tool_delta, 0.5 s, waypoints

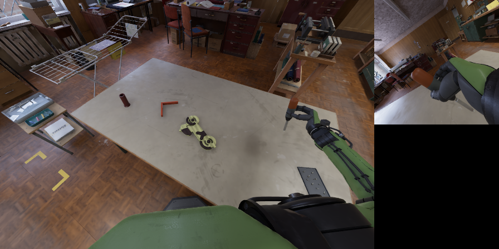R 564 500 456, -48 37 79, 83 -8 55, 28, tips 14 28 124, 23 71 125, 6 71 125, -10 43 56. Base. Head -5 54. Camera 1458, 0 81 59, 100 0 0

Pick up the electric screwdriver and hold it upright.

R509465492524534506485t504528490i499487497m500486495r500499500
